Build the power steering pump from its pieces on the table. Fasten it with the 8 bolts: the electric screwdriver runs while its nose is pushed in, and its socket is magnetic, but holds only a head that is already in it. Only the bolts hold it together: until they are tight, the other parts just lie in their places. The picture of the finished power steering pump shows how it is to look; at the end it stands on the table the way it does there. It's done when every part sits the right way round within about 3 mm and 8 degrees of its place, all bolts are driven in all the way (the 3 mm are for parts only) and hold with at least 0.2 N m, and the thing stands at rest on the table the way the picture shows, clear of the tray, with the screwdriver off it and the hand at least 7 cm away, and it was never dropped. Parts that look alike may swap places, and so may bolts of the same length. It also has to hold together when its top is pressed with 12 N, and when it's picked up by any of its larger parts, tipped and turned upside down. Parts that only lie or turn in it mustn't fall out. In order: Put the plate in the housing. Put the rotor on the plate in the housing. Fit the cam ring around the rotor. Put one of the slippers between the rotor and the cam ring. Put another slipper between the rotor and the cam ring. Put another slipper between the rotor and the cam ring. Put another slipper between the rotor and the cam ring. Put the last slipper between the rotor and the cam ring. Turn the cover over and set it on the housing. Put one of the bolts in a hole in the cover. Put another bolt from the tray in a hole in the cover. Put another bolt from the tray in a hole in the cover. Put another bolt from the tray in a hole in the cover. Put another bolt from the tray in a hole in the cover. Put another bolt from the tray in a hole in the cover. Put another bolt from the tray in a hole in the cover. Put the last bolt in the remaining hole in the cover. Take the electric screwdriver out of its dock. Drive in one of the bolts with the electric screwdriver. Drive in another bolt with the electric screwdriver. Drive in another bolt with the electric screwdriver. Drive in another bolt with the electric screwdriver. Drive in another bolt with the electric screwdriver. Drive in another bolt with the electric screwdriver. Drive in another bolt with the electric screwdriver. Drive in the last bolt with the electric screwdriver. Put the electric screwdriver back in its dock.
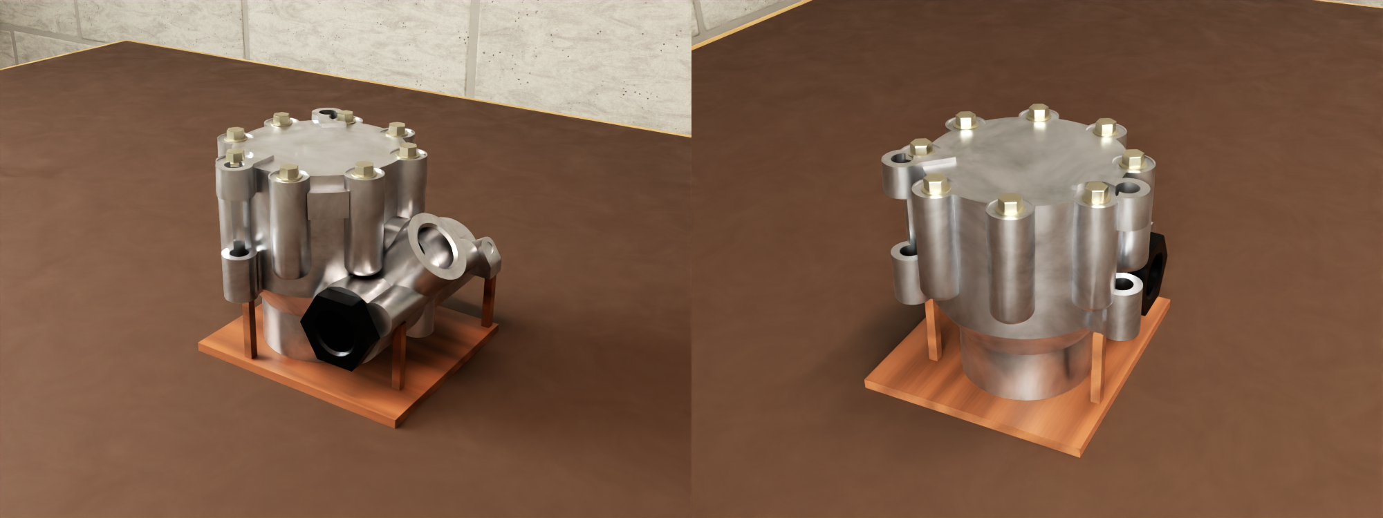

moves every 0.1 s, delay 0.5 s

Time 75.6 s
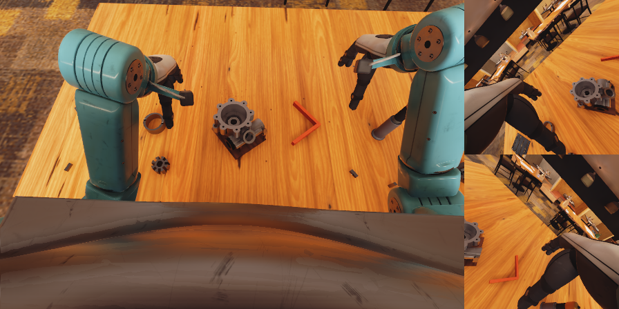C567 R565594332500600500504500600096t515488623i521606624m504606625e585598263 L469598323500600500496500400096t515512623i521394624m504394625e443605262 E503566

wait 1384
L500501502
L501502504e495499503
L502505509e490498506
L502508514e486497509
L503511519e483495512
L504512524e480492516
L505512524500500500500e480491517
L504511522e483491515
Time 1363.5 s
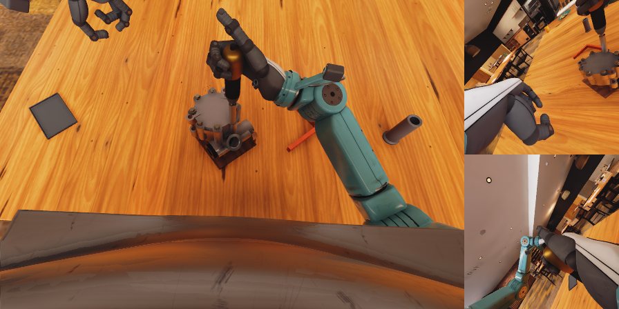C566 R494567318416473453454490588000t567594579i522543586m505537578e579605259 L440585361500600501422500437008t518470607i518436608m507457574e395566288 E503566

hold
hold
hold
hold
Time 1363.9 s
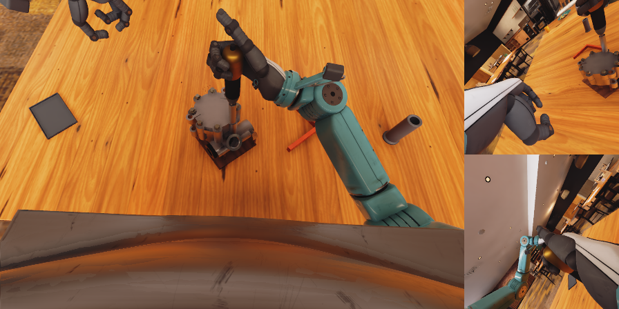C566 R494567318416474453454491588000t567594579i521543585m505536578e579605259 L440585361500600501422500437008t518470607i518436608m507457574e395566288 E503566

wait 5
R501501501
R501497500
R500491501
R498485502
R492481505
R484487510i500499493m500501493e495493519
R477493516e492490525
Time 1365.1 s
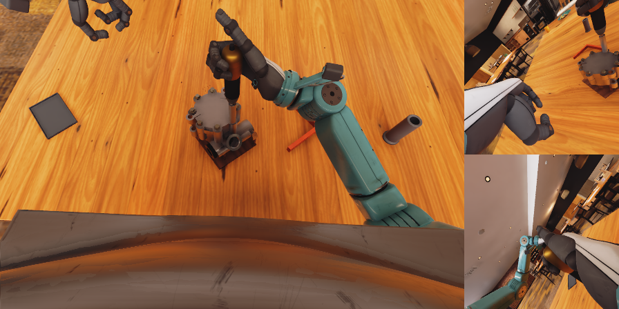C566 R494567318416474453454491588000t567594579i521543585m505536577e579605259 L440585361500600501422500437008t518470607i518436608m507457574e395566288 E503566

R473497521
R471499522m500501492
R471499521
R474500519
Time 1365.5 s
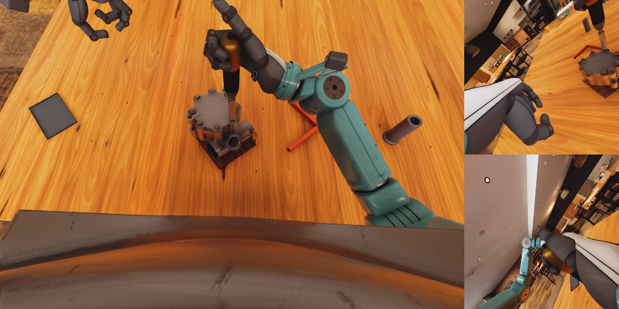C566 R493562319416473453454492588000t567594579i521543585m505536577e579604262 L440585361500600501422500437008t518470607i518436608m507457574e394566288 E503566

R478503516
R485505511
R492505505
R498503502
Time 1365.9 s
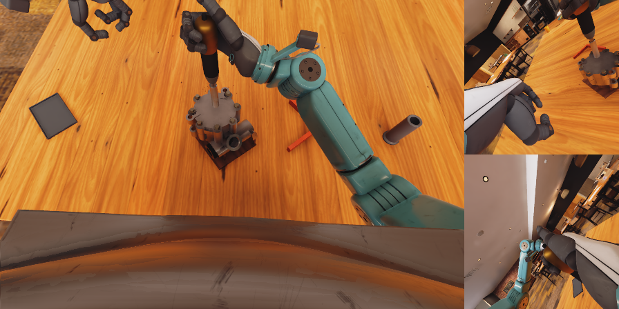C566 R482560327416472453453492588000t567594579i521542585m505535577e572600272 L440585361500600501422500437008t518470607i518436608m507457574e394566288 E503566

hold
R500500500
hold
hold
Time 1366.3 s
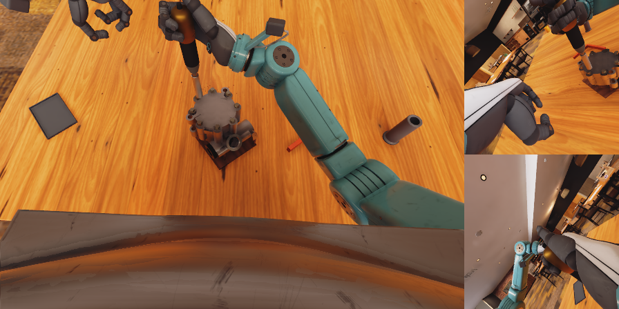C566 R473561333416472453453492588000t567594579i521542585m505535576e563598277 L440585361500600501422500437008t518470607i518436608m507457574e395566288 E503566

hold
hold
hold
hold
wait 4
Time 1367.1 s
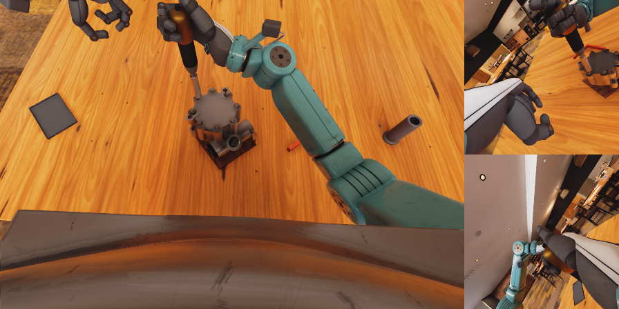C566 R472562334416473454454492588000t567594579i521542585m505535576e562598277 L440585361500600501422500437008t518470607i518436608m507457574e395566288 E503566

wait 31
R500496500
R500494500e504498504
R500494500501501500500
hold
R499500500502500501500
hold
R499501500
hold
hold
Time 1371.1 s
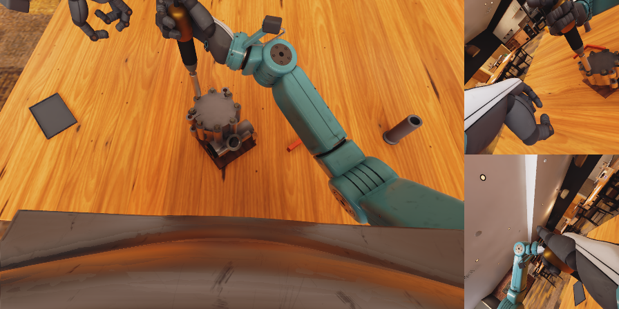C566 R472560334416473454454492589000t567594579i521542585m505535576e563597278 L440585361500600501422500437008t518470607i518436608m507457574e395566288 E503566

hold
hold
hold
hold
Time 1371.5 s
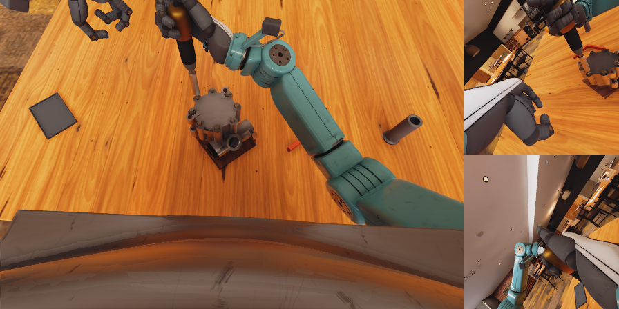C566 R472561334416472453454490588000t567594579i521542585m505535576e562597277 L440585361500600501422500437008t518470607i518436608m507457574e395566288 E503566

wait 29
R501500501500501500500
R502500502500501501500
R503501502499500501500
R503502502499500502500
R504503502499500502500
R503503502499500501500
R502503501
R501504501500500501500
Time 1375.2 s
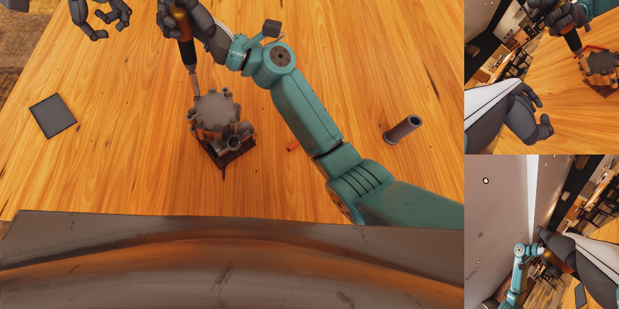C566 R472561335416471454455490589000t567594579i521542585m505535576e562598277 L440585361500600501422500437008t518470607i518436608m507457574e395566288 E503566

R501504500
R500505500
R500506500
R500506500
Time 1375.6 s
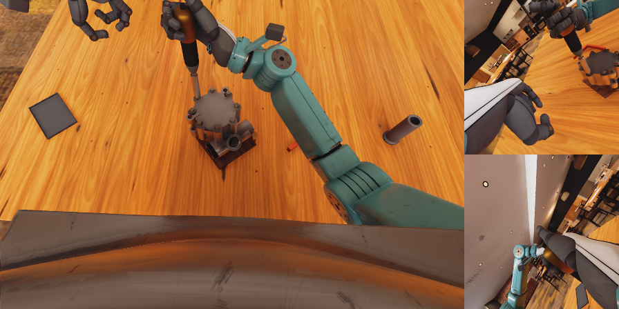C566 R474562336417468455456490589000t567594579i521542585m505535576e561598276 L440585361500600501422500437008t518470607i518436608m507457574e395566288 E503566

R500506500
hold
R499505501
hold
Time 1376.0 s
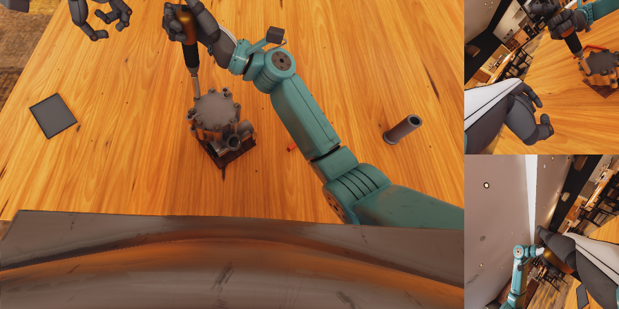C566 R474563336417467455456490589000t567594579i521542585m505535576e560599275 L440585361500600501422500437008t518470607i518436608m507457574e395566288 E503566

R499503500500500499500
R500503500
R500503500
hold
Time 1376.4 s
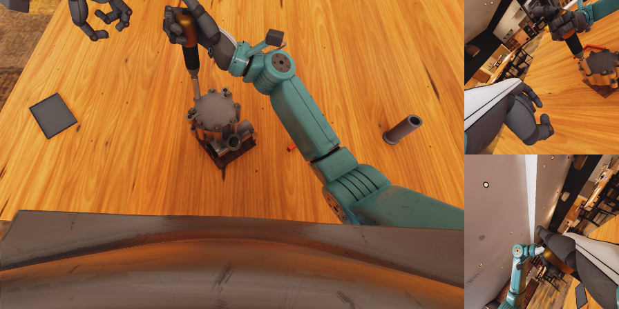C566 R474564336417468455456490589000t567594579i521542585m505535576e560599275 L440585361500600501422500437008t518470607i518436608m507457574e395566288 E503566

R500503500
hold
hold
R500503500
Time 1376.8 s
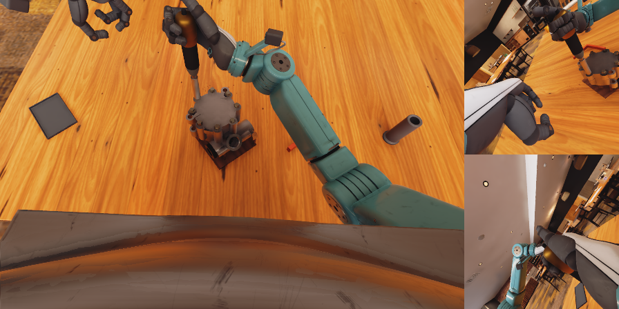C566 R474564335417468455455490589000t567594579i521542585m505535576e560599275 L440585361500600501422500437008t518470607i518436608m507457574e395566288 E503566

hold
R499503500
hold
R500504501
hold
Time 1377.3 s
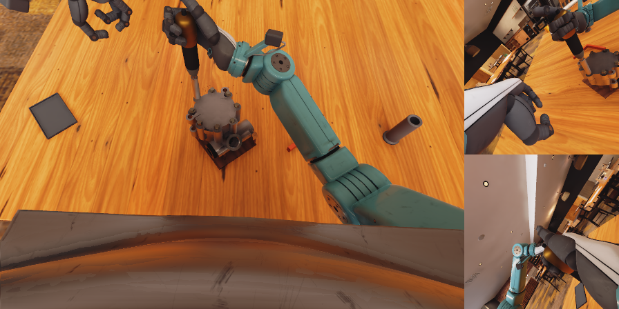C566 R474564335417468455455490589000t567594579i521542585m505535576e560599275 L440585361500600501422500437008t518470607i518436608m507457574e395566288 E503566

R500503500500500499500
hold
R500503501
R500504501
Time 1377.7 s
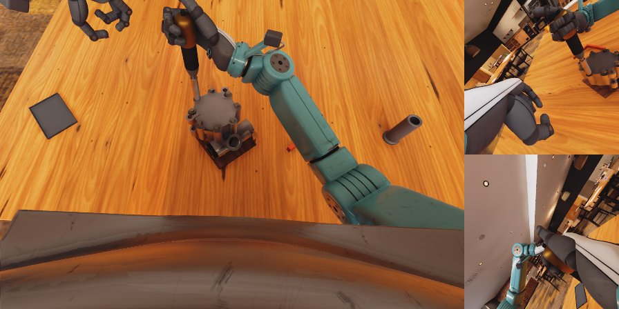C566 R473565335417468454455490589000t567594579i521542585m505535576e560599275 L440585361500600501422500437008t518470607i518436608m507457574e395566288 E503566

hold
hold
R500504501
hold
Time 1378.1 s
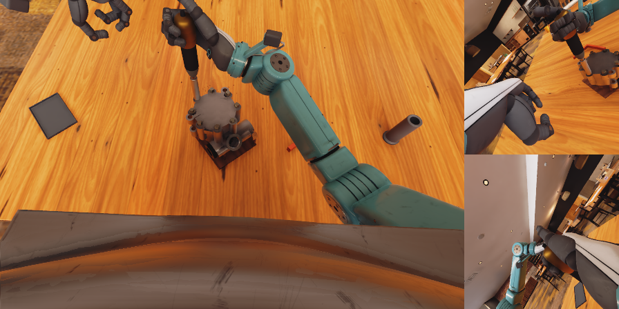C566 R473565335417469454455490589000t567594579i521542585m505535576e560599275 L440585361500600501422500437008t518470607i518436608m507457574e395566288 E503566

R499503500
hold
R500504500
hold
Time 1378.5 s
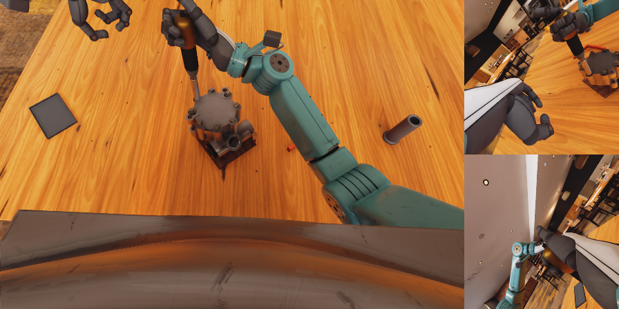C566 R473565335417469454455490589000t567594579i521542585m505535576e560599275 L440585361500600501422500437008t518470607i518436608m507457574e395566288 E503566

hold
hold
R499503501500501499500
hold
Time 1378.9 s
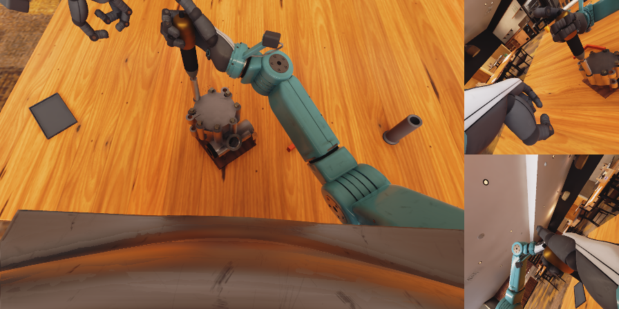C566 R473565335417470454455490589000t567594579i521542585m505535576e560599275 L440585361500600501422500437008t518470607i518436608m507457574e395566288 E503566

R500503500
hold
R500504500
hold
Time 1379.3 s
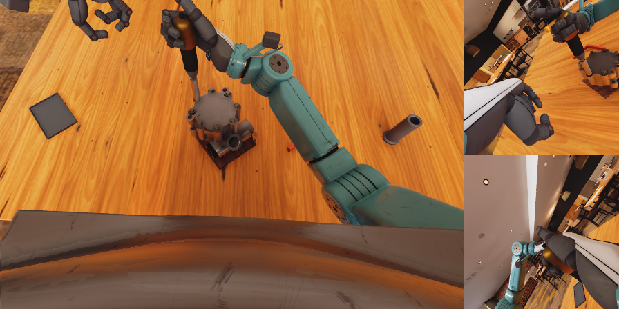C566 R473565335417470454455489589000t567594579i521542585m505535576e560599275 L440585361500600501422500437008t518470607i518436608m507457574e395566288 E503566

hold
hold
R500504500
hold
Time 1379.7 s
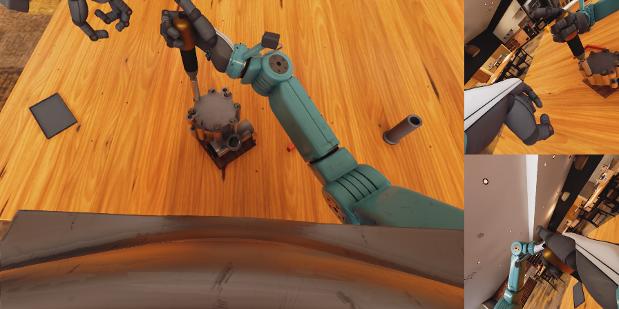C566 R473566335416471454455489589000t567594579i521542585m505535576e560599275 L440585361500600501422500437008t518470607i518436608m507457574e395566288 E503566

hold
hold
R499504501
R499504501500500499500
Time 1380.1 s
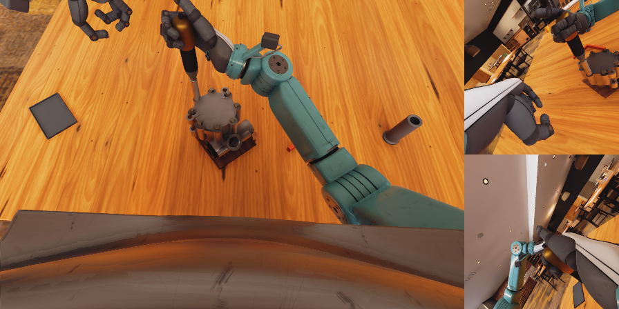C566 R472566335416471454455489589000t567594579i521542585m505535576e560599275 L440585361500600501422500437008t518470607i518436608m507457574e395566288 E503566

hold
R500504500
hold
R500504500i500499493m500502492
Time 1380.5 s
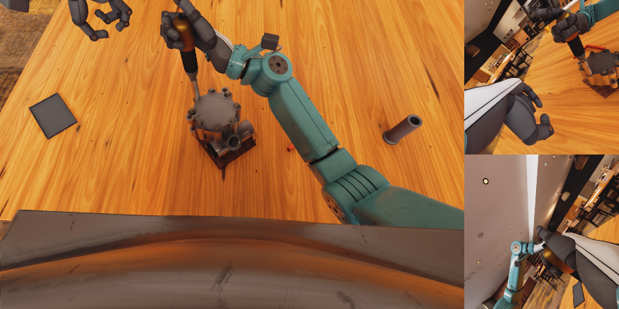C566 R472566334416471454455489589000t567594579i521542585m505535576e560599275 L440585361500600501422500437008t518470607i518436608m507457574e395566288 E503566

R500504500
R500505500m500501492
R499505500
R499505500499500499500
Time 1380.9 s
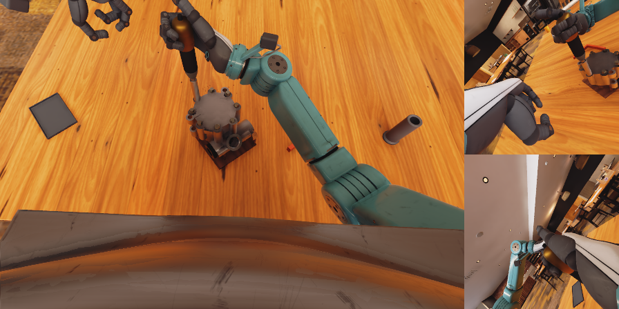C566 R472566334416472454455489589000t567594579i521541585m505534575e560599275 L440585361500600501422500437008t518470607i518436608m507457574e395566288 E503566

hold
hold
R500505500500500500500
hold
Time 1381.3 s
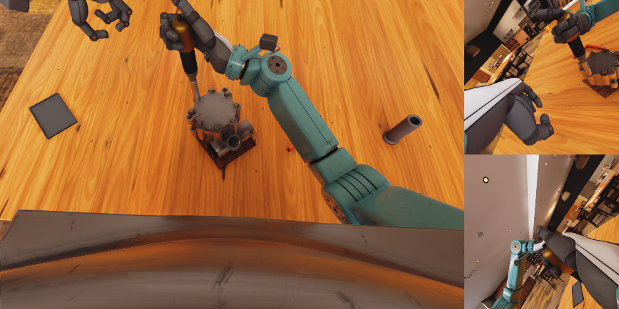C566 R472567334416472454455489589000t568594579i521542585m505534575e560599275 L440585361500600501422500437008t518470607i518436608m507457574e395566288 E503566

hold
R500504501
hold
hold
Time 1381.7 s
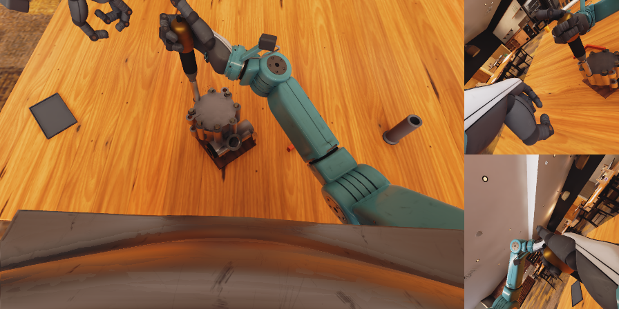C566 R472567334416473454455489589000t568594579i521541585m505534575e560599275 L440585361500600501422500437008t518470607i518436608m507457574e394566288 E503566

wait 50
R500503501
R500499501
R501493500
R503486500
R508481501
R516485502
R525492504e520498503
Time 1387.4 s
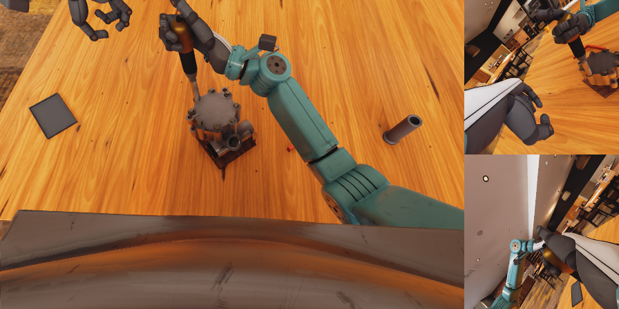C566 R471567334416473454455489589000t568594579i521542585m505534575e560599275 L440585361500600501422500437008t518470607i518436608m507457574e395566288 E503566

R531495505
R533498505
R529501504
R522503503
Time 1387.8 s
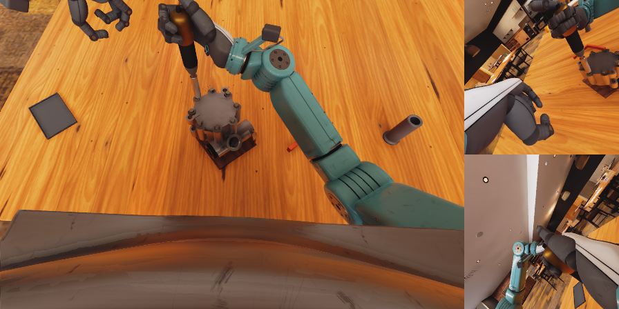C566 R473562334416472454455490589000t568594579i521541584m505534575e562598276 L440585361500600501422500437008t518470607i518436608m507457574e395566288 E503566

R513504502
R505504501
hold
hold
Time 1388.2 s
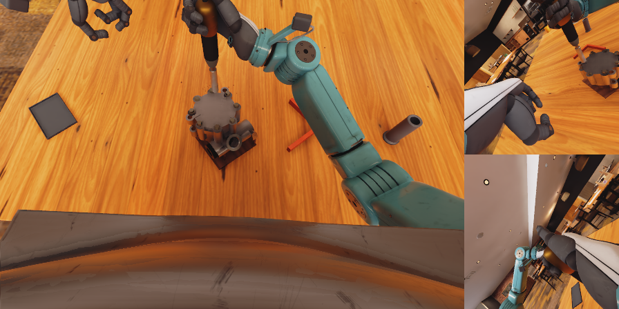C566 R485560336415472454455490589000t568594579i521541584m505534575e570598276 L440585361500600501422500437008t518470607i518436608m507457574e394566288 E503566

hold
hold
hold
hold
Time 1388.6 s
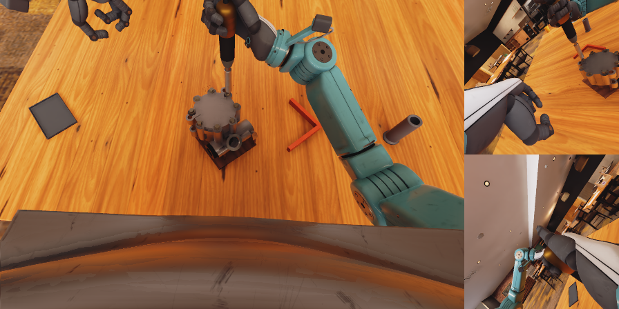C566 R491561337416472454455490589000t568594579i521541584m505534575e573598275 L440585361500600501422500437008t518470607i518436608m507457574e394566288 E503566

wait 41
R499501500
R499503500
R499504499
R500504499
R500504500
R500506500
R500507500
